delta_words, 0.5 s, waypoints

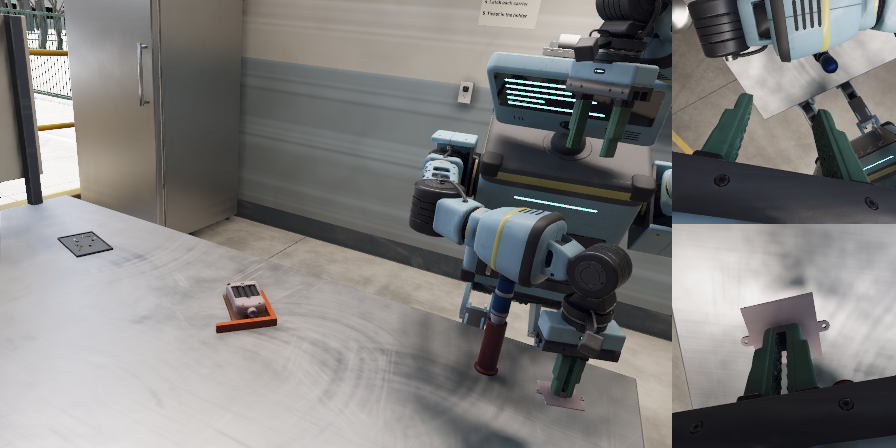R 410 481 644, 0 100 1, -99 0 14, 7. L 403 111 746, -1 100 0, -37 0 93, 53. Base. Camera 603, 3 35 94, 100 -10 0

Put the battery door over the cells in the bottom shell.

R right 0 close 6 L right 0 tipaway 0 B498488500
